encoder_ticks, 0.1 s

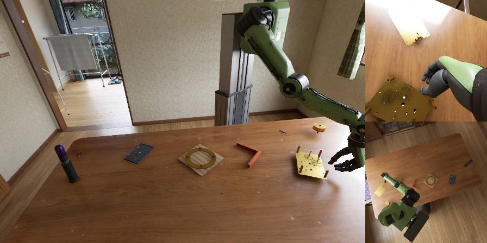R joints 39 -2 39 -76 -27, 546 -144 814, -51 -26 -82, 72 39 -57, 16, tips 15 31 124, 24 63 125, 6 63 125, -10 40 66. Torso joints 824. Base. Camera 625 -1028 1440, -68 53 -51, 64 77 -6
2493,2024,2489,1178,1745,16,15,31,124,24,63,125,6,63,125,-10,40,66,824,0,0,2048

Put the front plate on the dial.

2489,2023,2488,1182,1746,20,15,29,124,24,65,125,6,65,125,-10,40,66,824,0,0,2048
